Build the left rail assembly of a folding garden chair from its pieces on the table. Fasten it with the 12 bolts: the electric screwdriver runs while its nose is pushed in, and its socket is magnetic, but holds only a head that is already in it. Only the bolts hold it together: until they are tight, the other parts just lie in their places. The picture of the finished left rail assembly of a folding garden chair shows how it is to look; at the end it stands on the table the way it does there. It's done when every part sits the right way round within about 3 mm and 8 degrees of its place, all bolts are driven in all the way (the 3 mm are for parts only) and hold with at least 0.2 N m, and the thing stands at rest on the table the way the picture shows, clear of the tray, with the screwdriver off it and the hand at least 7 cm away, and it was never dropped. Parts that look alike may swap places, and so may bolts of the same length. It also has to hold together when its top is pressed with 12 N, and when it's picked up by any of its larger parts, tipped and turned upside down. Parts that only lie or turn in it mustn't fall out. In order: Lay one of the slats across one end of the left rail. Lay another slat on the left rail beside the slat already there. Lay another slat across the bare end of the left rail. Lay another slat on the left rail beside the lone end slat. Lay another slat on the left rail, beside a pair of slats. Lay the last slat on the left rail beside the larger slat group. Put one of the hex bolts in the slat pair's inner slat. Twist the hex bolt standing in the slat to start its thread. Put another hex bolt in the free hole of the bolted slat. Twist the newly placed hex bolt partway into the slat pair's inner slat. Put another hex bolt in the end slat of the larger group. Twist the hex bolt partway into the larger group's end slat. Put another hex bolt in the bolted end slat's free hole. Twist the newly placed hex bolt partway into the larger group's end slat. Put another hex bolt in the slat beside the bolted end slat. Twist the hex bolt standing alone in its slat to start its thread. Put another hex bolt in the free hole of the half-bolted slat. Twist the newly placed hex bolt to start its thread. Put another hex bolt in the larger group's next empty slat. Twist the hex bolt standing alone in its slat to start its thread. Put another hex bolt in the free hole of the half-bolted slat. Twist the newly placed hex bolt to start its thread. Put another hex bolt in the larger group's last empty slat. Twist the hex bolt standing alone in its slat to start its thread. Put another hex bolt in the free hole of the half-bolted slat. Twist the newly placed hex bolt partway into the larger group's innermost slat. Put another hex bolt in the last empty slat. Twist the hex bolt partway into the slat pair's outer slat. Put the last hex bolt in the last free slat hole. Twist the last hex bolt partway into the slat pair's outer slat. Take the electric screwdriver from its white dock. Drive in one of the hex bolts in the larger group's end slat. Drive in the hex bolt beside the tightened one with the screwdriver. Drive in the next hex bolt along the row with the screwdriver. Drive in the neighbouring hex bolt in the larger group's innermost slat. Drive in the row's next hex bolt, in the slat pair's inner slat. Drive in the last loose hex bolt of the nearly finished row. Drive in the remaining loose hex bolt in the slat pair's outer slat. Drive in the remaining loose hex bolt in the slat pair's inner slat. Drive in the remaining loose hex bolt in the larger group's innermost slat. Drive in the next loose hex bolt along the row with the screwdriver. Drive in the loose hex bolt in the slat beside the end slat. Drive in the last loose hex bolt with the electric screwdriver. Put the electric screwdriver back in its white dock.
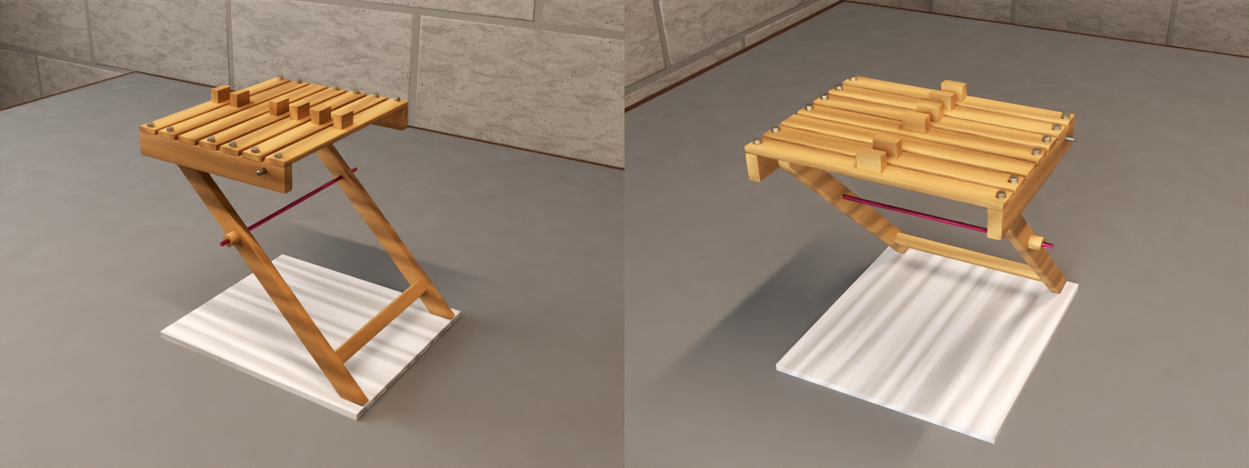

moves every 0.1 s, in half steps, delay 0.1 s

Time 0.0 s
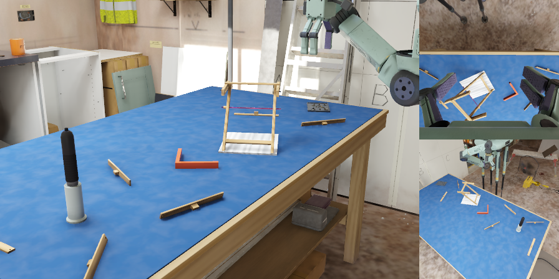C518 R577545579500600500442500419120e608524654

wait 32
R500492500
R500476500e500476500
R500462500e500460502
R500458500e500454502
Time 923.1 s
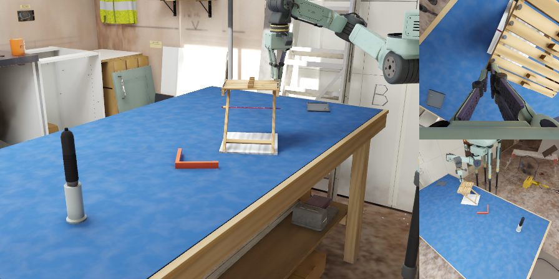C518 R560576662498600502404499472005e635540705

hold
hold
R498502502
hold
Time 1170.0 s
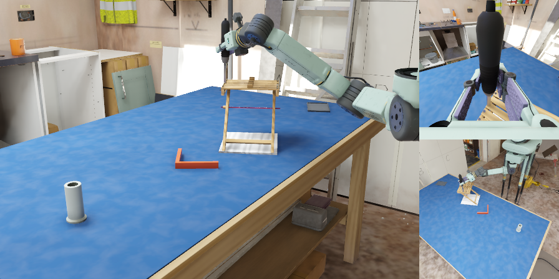C518 R513551652461534586591500541028e611582593

R496500516484500498500
R500504522480500502500
R502506526476500504500
R502508528474500504500
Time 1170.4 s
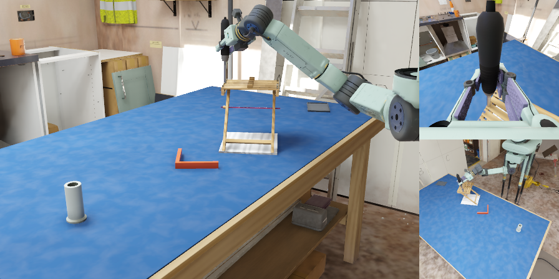C518 R513551655461544581591505541028e608579593

R502508530472500504500
R502508530472500504500
R502506526476500504500
R502504522480502504500
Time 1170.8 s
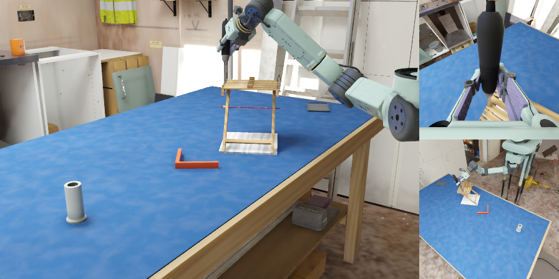C518 R514552662460560569591517539028e603573592

R502498514488502504500
hold
R500488498
R500486498
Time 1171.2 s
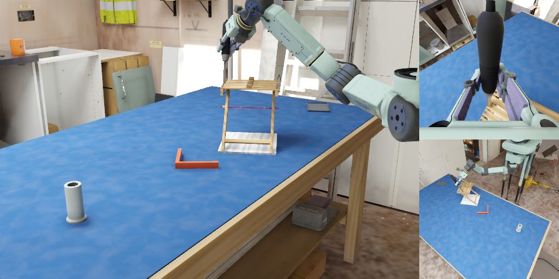C518 R514552664459563566591520537028e602570592

R500484490506500498500
R498480480514498498500
R494478466524498496500
R494480456530500496500
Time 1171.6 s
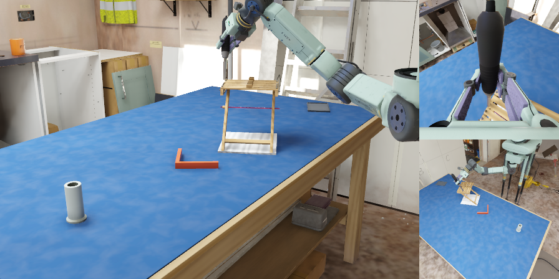C518 R513548660460557572591515539028e603571592

R492484450534500496500
R492482450536498496500
R492484458528498496500
R494488468520500496500
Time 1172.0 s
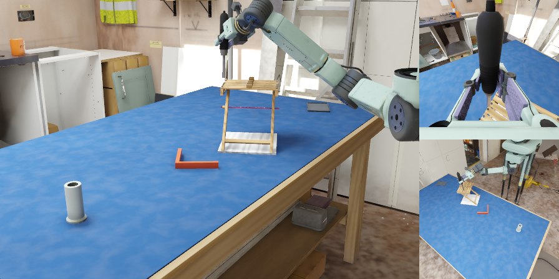C518 R512545650460539583591502542028e607575593

R498492482512500498500
hold
R500498500
hold
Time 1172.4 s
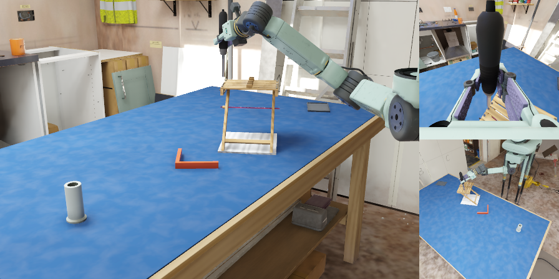C518 R511544648461535585591499542028e608575593

hold
Re524468504
hold
hold
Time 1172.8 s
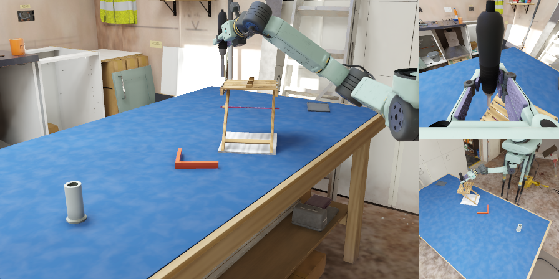C518 R511544648461535585591499542028e611571593

hold
hold
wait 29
R500502498
R500506498
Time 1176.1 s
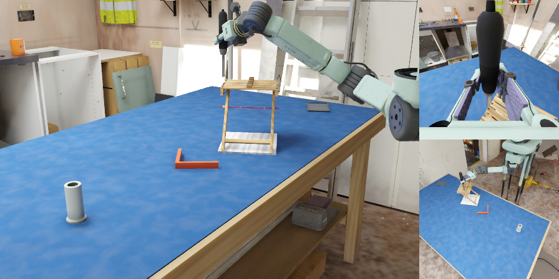C518 R511544648461535585591499542028e611571593

R500508498502500500500
R502510498502502500500
R502512496
R500512496
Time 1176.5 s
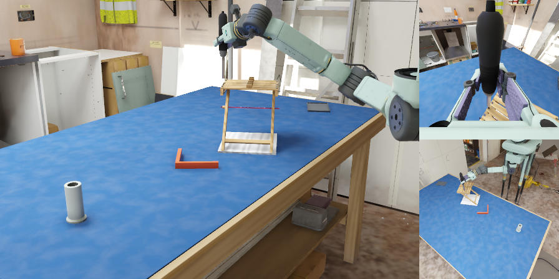C518 R511546647461535586591499541028e611573593

R500510498
R502508500
R502508500
R500510500
